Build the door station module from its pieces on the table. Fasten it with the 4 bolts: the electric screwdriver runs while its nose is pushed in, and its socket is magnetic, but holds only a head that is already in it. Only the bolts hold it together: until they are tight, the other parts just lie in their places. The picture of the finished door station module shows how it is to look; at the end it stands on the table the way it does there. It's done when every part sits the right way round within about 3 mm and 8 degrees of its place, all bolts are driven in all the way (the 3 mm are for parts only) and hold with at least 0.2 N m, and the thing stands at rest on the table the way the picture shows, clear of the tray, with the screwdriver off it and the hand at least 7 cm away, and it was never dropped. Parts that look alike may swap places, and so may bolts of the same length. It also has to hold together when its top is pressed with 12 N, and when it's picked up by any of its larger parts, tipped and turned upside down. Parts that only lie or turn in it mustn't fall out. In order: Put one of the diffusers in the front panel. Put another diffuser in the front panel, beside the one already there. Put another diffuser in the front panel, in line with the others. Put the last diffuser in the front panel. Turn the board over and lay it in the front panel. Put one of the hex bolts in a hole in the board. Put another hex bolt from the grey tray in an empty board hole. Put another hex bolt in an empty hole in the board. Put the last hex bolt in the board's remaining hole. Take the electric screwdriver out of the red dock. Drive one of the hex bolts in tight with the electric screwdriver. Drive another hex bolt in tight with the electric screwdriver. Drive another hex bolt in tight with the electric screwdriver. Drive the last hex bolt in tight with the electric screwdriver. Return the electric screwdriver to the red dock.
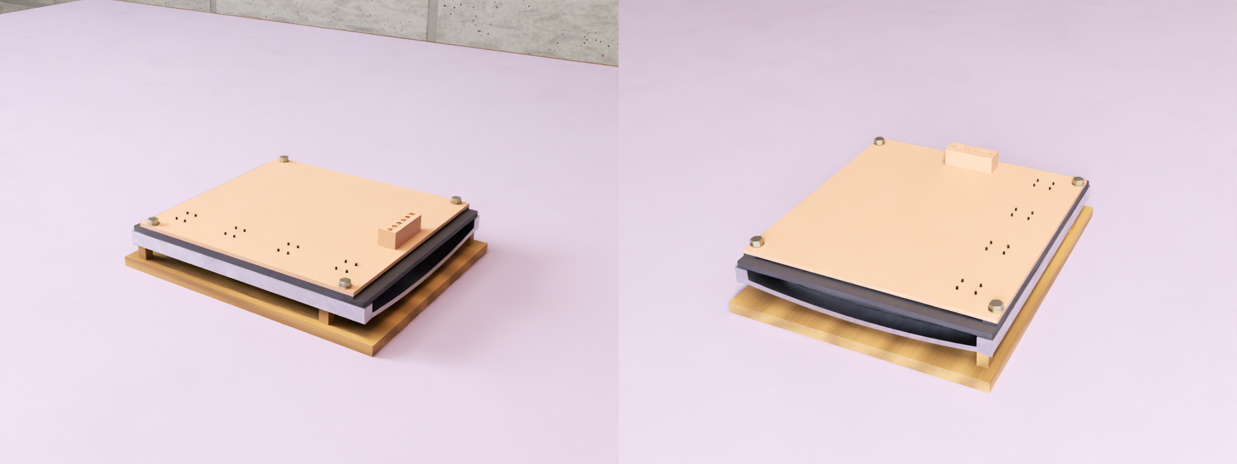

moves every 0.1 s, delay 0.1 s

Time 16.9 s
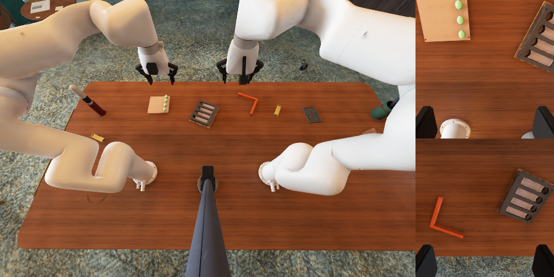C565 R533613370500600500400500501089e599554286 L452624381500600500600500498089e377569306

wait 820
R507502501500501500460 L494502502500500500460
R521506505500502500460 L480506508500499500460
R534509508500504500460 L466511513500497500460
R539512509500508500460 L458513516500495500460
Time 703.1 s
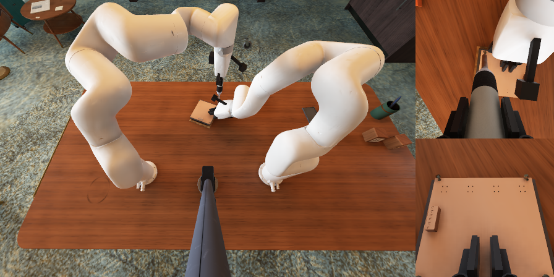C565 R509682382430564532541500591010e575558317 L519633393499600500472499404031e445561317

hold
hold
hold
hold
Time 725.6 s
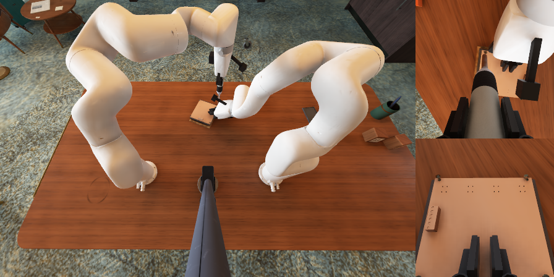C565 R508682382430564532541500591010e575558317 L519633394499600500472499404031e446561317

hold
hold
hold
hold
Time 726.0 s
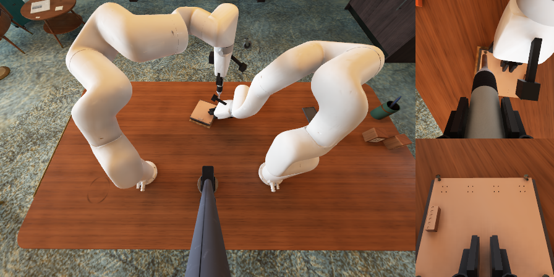C565 R508682382430564532541500591010e575558317 L519633394499600500472499404031e446561317

hold
hold
hold
hold
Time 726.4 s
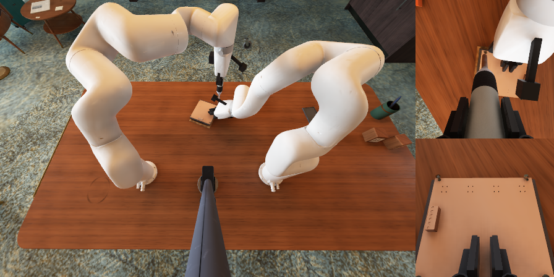C565 R508682382430564532541500591010e575558317 L519633394499600500472499404031e446561317

hold
hold
hold
hold
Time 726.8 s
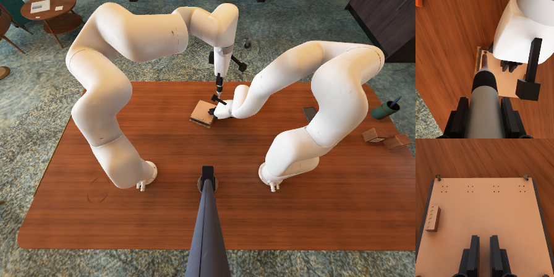C565 R508682382430564532541500591010e575558317 L519633394499600500472499404031e446561317

hold
hold
hold
hold
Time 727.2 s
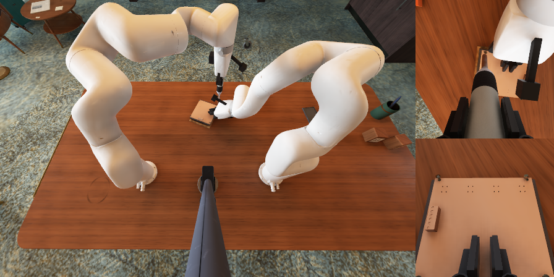C565 R508682382430564532541500591010e575558317 L519633394499600500472499404031e446561317

hold
hold
hold
hold
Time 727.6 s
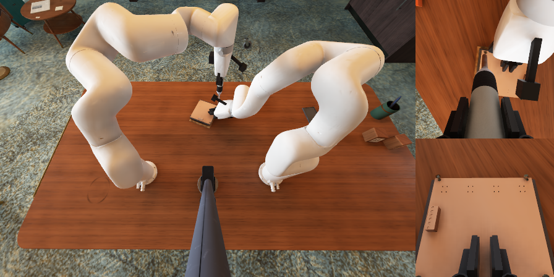C565 R508682382430564532541500591010e575558317 L519633394499600500472499404031e446561317

hold
hold
L500500500
L500504499
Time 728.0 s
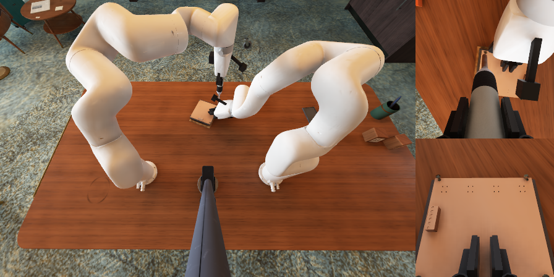C565 R508682382430564532541500591010e575558317 L519633394499600500472499404031e446561317

L499510499
L499513499
L499512499
L500507499
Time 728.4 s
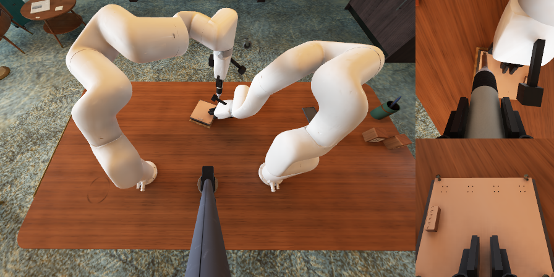C565 R508682382430564532541500591010e575558317 L519637393499600499472499404031e446561317

hold
hold
hold
hold
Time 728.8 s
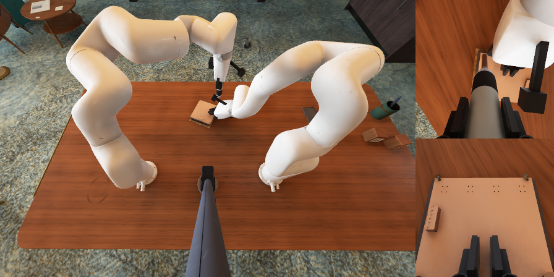C565 R508682382430564532541500591010e575558317 L519639393499600500472499404031e446561317

hold
hold
hold
hold
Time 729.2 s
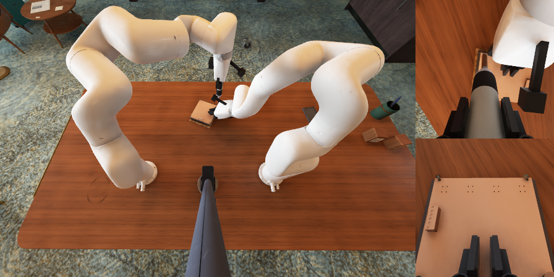C565 R508682382430564532541500591010e575558317 L519639393499600500472499404031e446561317

hold
hold
hold
hold
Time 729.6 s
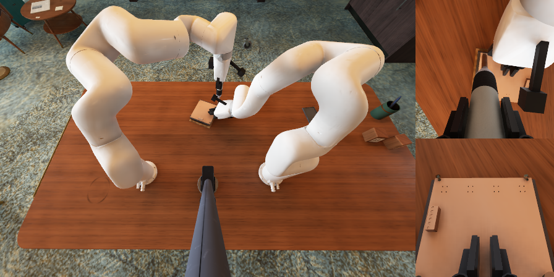C565 R508682382430564532541500591010e575558317 L519639393499600500472499404031e446561317

hold
hold
hold
hold
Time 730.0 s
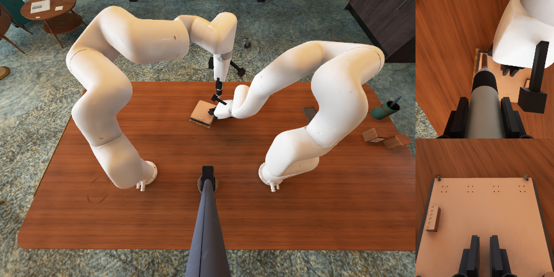C565 R508682382430564532541500591010e575558317 L519639393499600500472499404031e446561317

hold
hold
hold
hold
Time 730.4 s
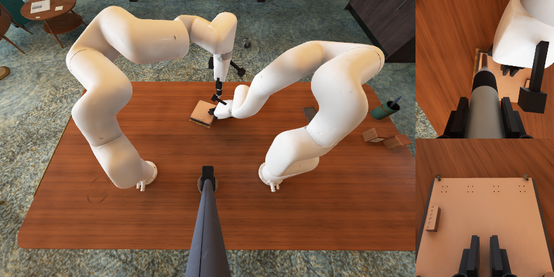C565 R508682382430564532541500591010e575558317 L519639393499600500472499404031e446561317

hold
hold
hold
hold
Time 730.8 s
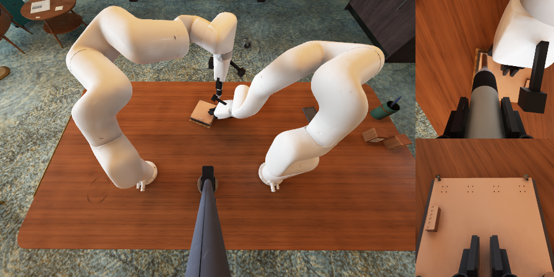C565 R508682382430564532541500591010e575558317 L519639393499600500472499404031e446561317

hold
hold
hold
hold
hold
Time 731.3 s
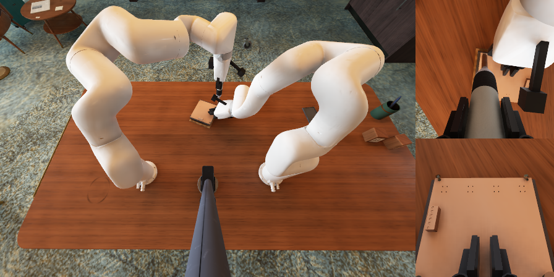C565 R508682382430564532541500591010e575558317 L519639393499600500472499404031e446561317

hold
hold
hold
hold
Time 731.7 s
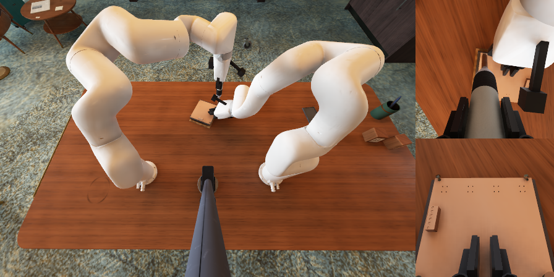C565 R508682382430564532541500591010e575558317 L519639393499600500472499404031e446561317

hold
hold
hold
hold
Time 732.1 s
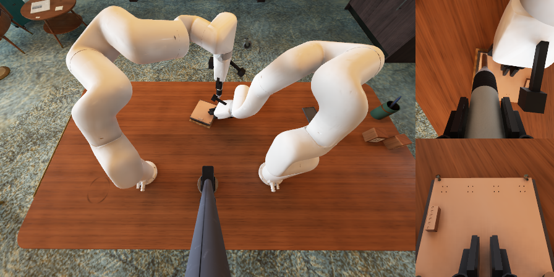C565 R508682382430564532541500591010e575558317 L519639393499600500472499404031e446561317

hold
hold
hold
hold
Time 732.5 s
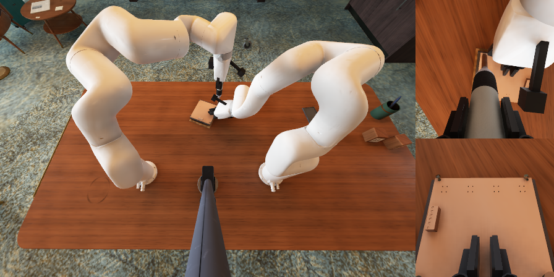C565 R508682382430564532541500591010e575558317 L519639393499600500472499404031e446561317

hold
hold
hold
hold
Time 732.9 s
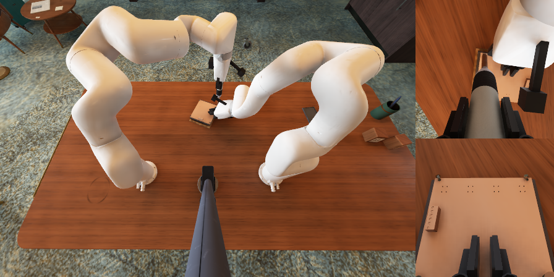C565 R508682382430564532541500591010e575558317 L519639393499600500472499404031e446561317

hold
hold
hold
hold
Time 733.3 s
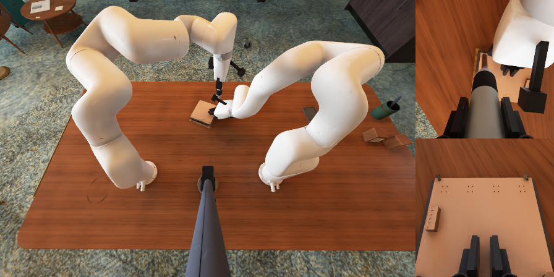C565 R508682382430564532541500591010e575558317 L519639393499600500472499404031e446561317

hold
hold
hold
hold
